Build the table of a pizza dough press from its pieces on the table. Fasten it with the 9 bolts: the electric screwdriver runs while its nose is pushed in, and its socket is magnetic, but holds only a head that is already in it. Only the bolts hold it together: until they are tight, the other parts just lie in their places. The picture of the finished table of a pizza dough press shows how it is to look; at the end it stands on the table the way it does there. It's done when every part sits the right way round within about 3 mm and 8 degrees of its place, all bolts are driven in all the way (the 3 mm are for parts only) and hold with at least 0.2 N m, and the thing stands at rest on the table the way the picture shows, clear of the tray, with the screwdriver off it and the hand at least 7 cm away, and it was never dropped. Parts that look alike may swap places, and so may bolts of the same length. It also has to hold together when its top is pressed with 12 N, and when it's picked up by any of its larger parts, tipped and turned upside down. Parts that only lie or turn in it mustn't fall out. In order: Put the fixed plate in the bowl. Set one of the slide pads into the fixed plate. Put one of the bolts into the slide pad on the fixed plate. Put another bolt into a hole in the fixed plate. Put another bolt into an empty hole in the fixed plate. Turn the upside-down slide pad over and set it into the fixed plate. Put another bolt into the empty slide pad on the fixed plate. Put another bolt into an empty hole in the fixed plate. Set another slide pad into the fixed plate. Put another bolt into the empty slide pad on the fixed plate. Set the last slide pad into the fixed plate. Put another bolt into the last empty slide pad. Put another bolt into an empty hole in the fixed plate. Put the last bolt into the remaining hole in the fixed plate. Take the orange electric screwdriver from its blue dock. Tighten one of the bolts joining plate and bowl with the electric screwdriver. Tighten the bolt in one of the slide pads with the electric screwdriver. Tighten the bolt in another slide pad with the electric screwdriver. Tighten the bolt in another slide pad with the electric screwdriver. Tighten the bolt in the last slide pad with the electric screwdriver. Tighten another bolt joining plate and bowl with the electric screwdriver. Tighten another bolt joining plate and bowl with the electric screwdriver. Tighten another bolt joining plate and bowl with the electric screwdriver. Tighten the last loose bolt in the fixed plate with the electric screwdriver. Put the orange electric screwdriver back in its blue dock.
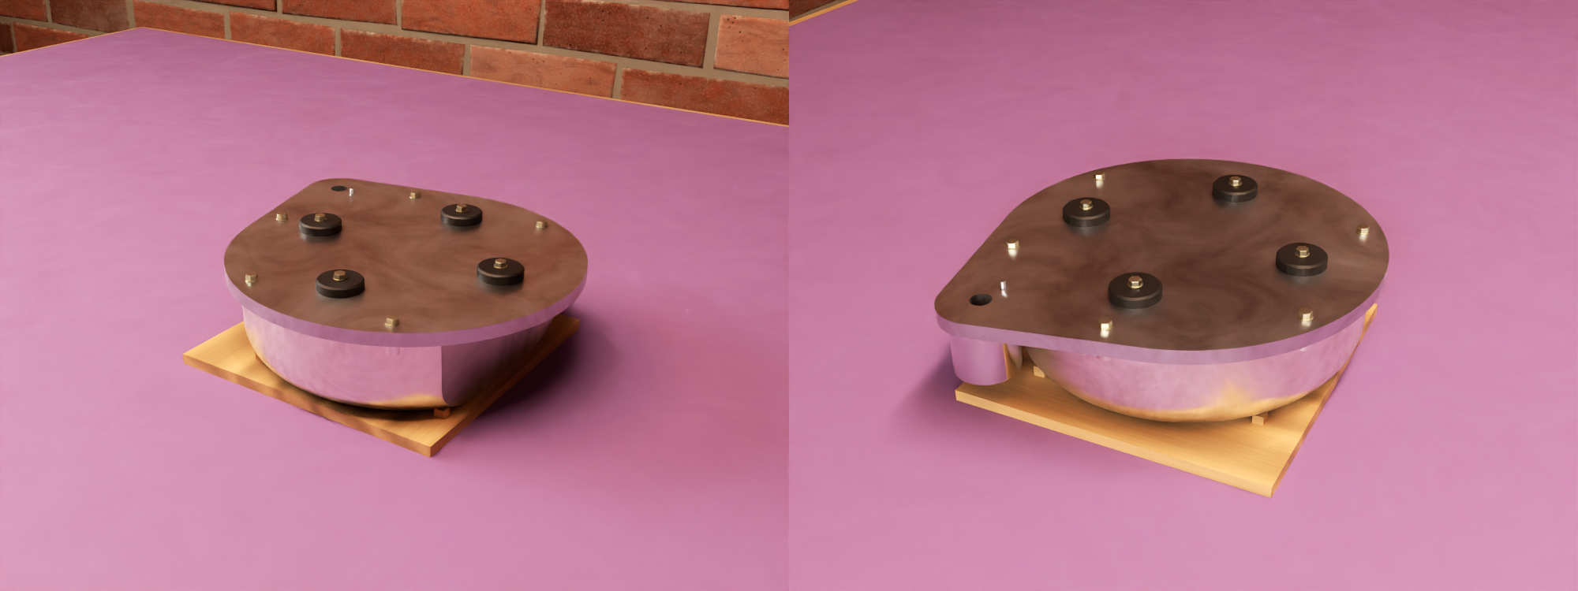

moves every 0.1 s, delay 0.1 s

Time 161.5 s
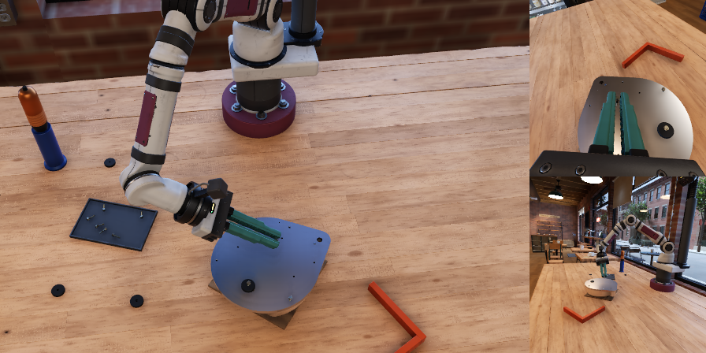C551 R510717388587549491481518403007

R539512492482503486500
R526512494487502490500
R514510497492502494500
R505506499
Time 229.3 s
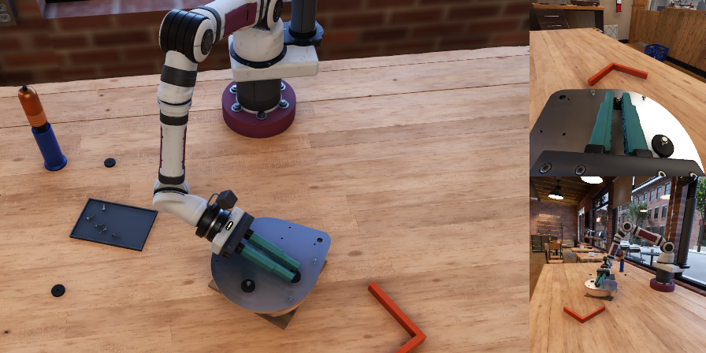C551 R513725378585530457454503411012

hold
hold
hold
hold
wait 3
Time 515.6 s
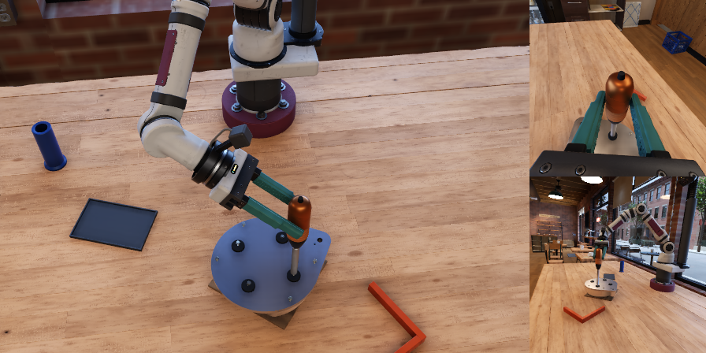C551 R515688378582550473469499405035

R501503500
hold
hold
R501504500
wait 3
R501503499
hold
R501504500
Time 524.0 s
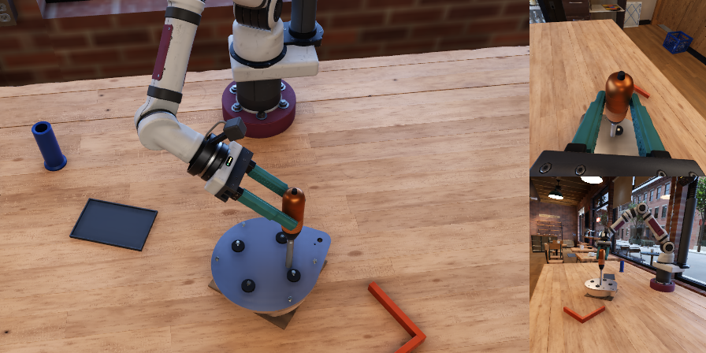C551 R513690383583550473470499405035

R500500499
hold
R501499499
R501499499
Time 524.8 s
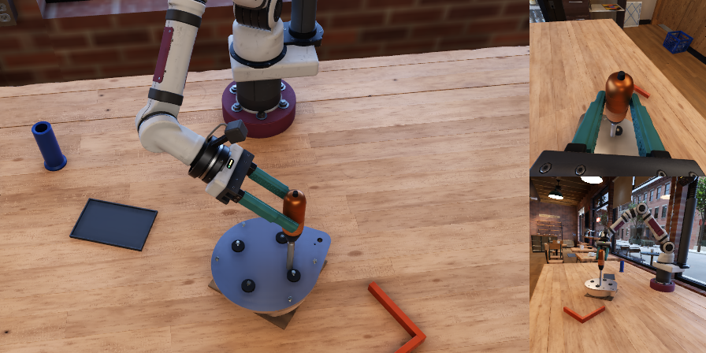C551 R513690382582550473470499405035

hold
hold
hold
hold
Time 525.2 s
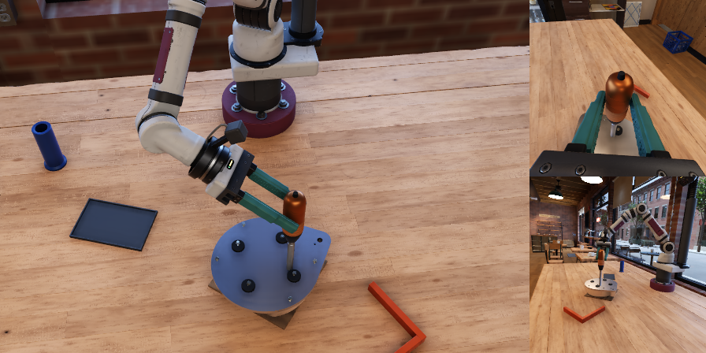C551 R513690382582550473470499405035

R500499500
R499498500
R499496500
R500492500
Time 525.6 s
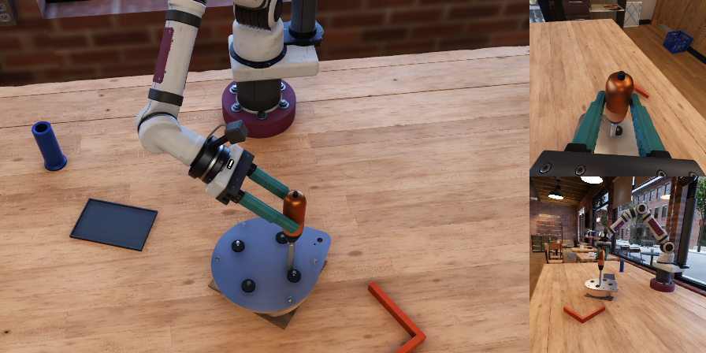C551 R513690382582550473470499405035

R501489500
R505488498
R509489496
R510493495
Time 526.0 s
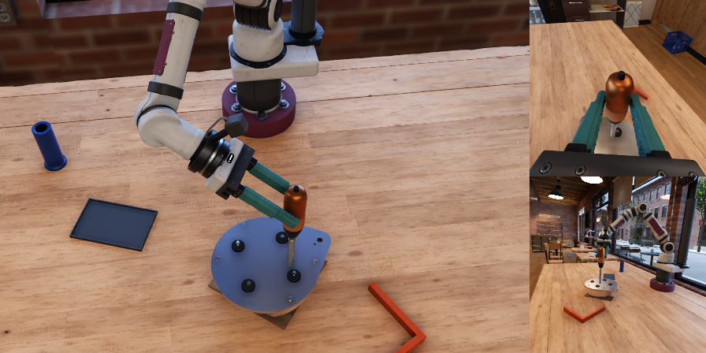C551 R515686382582550473470499405035

R508497495
hold
hold
hold
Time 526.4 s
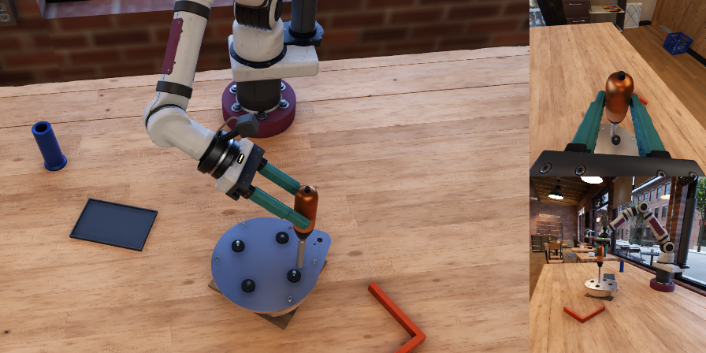C551 R517685380583550473470499405035

hold
R500499500
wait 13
R498500499
R496503497
R495504495
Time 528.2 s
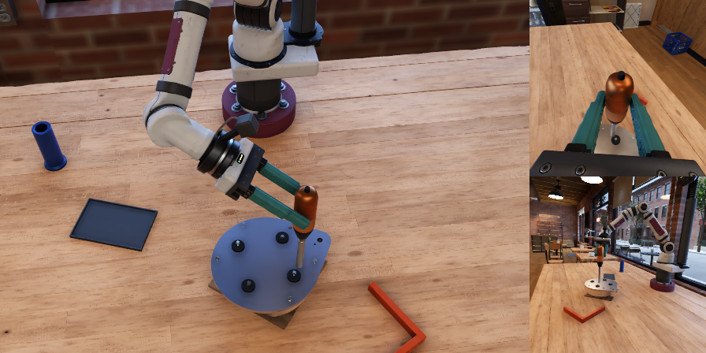C551 R517685380582550473470499405035

R496503495
R497502497
hold
R500501500
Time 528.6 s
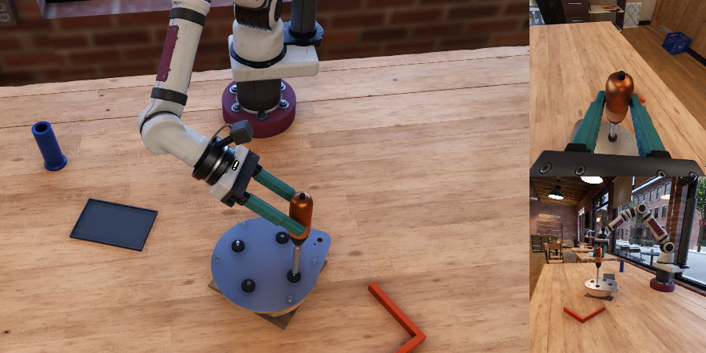C551 R515686378583550473470499405035

R500502500
R500502500
R500501500
hold
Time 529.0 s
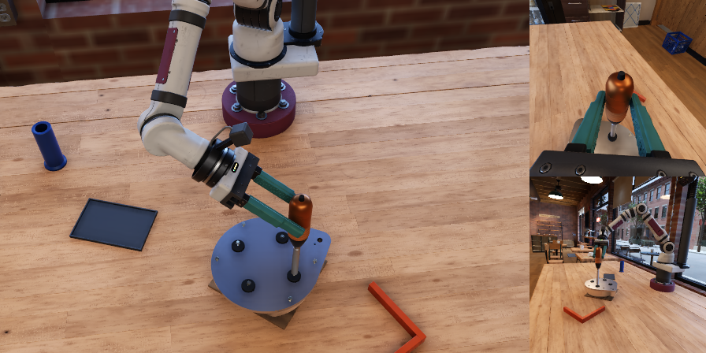C551 R515687378583550473470499405035

R500501500
R499502500
R499503501
hold
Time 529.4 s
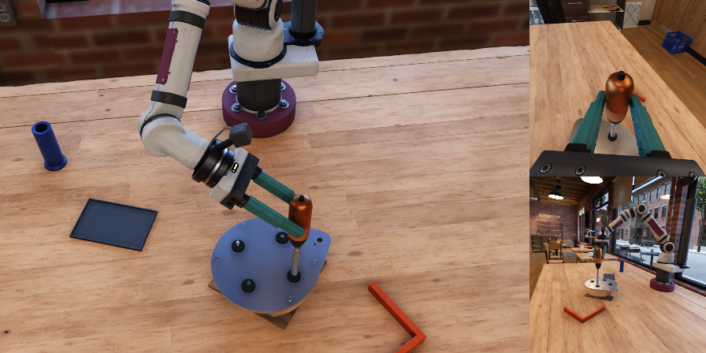C551 R515687378583550473470500405035

R500503500
hold
hold
hold
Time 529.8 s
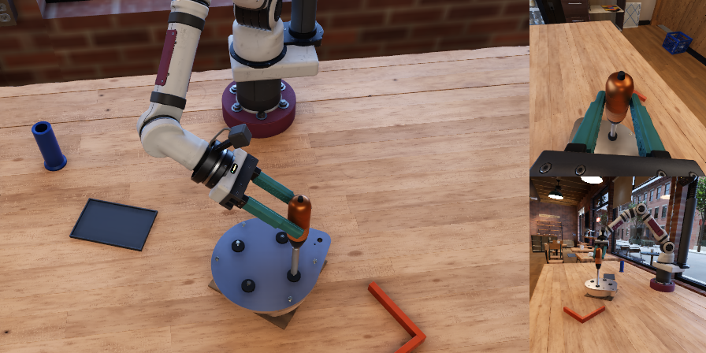C551 R515688378583550473470500405035

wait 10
R500504500
hold
R500504500
R501504500
hold
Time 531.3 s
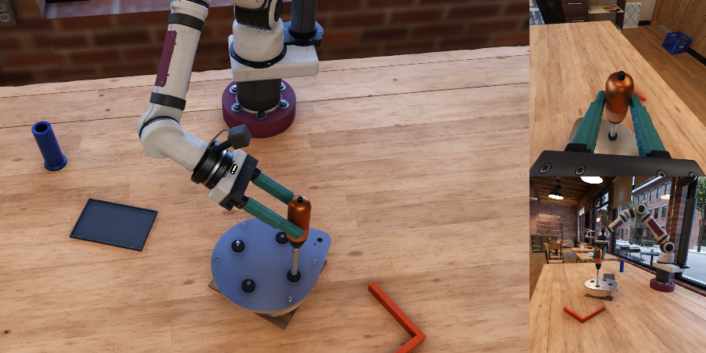C551 R515688378583549473470500405035

hold
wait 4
R500504500
hold
hold
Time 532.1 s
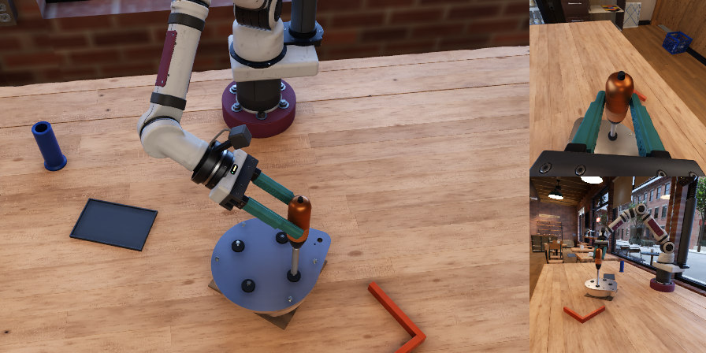C551 R515688378583549473470500405035

hold
hold
hold
hold
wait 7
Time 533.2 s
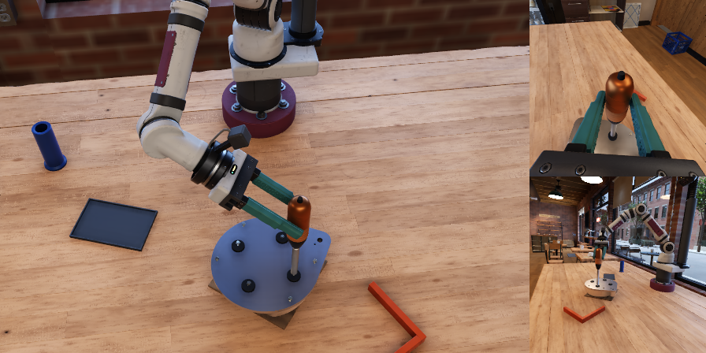C551 R515688378583549473470500405035

hold
hold
hold
hold
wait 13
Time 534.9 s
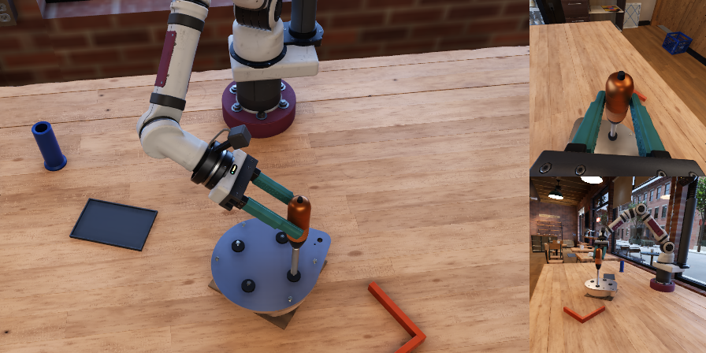C551 R515688378583549473470500405035

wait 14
R501503500
R501502500
R501499500
R500495500
R501493500
R504491498
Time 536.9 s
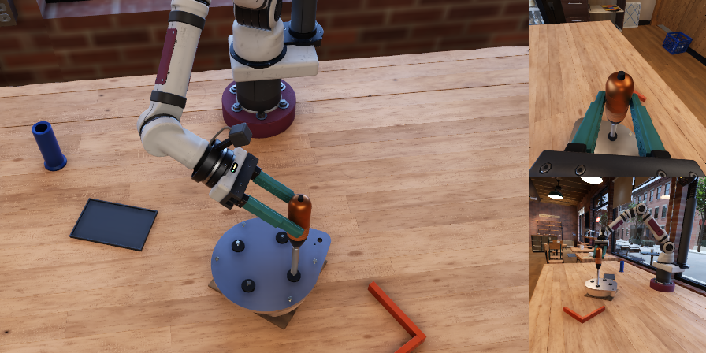C551 R515687378582550473470499405035

R506492498
R506494498
R505497498
hold
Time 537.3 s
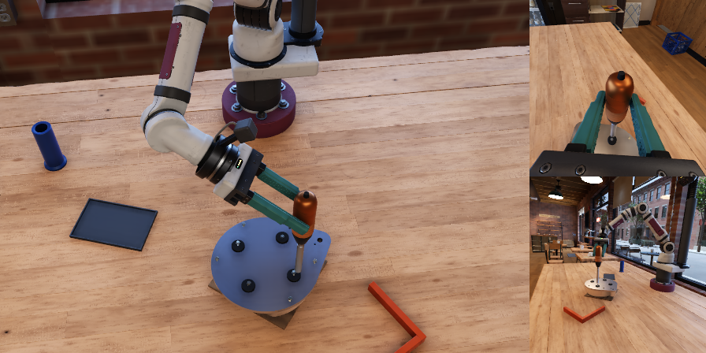C551 R517684378582550473470499405035

hold
R500499500
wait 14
R499499501
R498500505
R496500509
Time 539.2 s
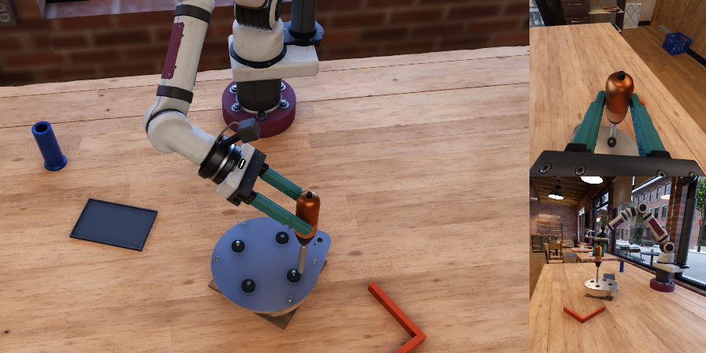C551 R518684378582550473470499405035

R493500512
R492501513
R494504510
R497507505
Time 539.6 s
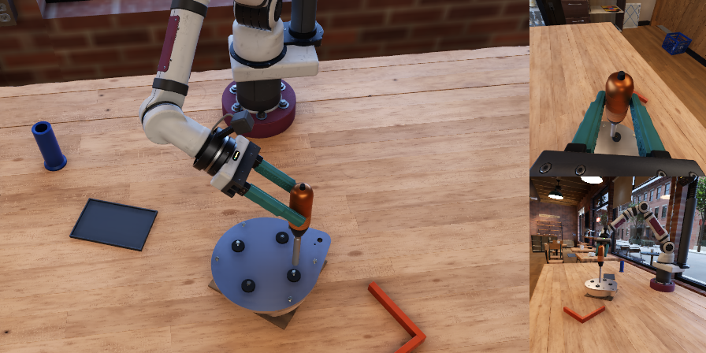C551 R515685383582550473469499405035

R499509502
R500509501
R500507500
R500505499
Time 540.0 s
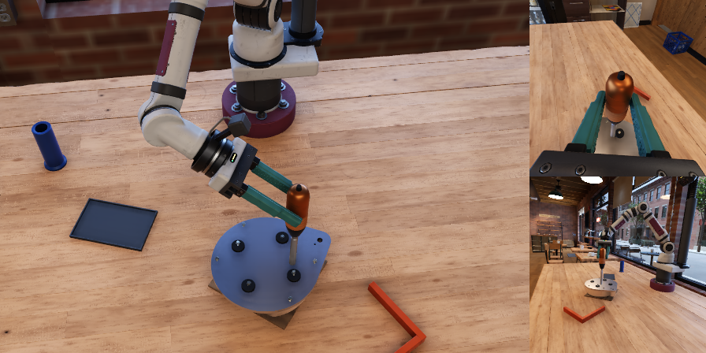C551 R515688384583550473470499405035

R499503499
R499501499
R500500499
R501499499
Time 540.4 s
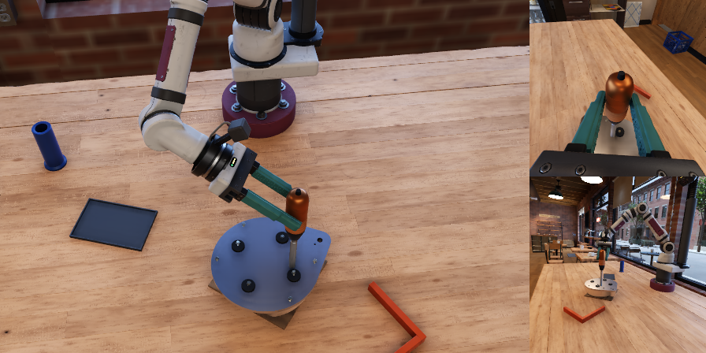C551 R514690383583550473470499405035

R500499499
hold
hold
hold
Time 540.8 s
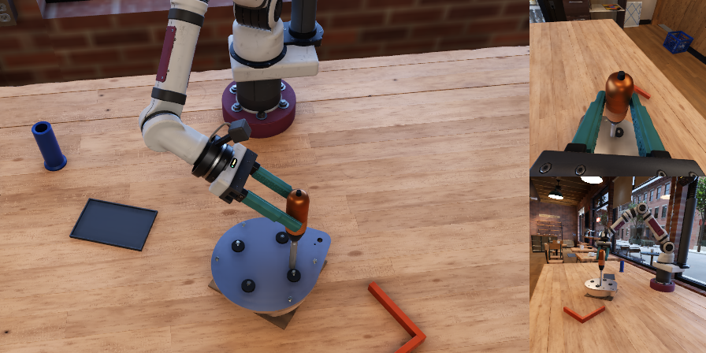C551 R514690383582550473470499405035

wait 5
R500499500
R500498500
R500496500
R501492500
R502489499
R504489497
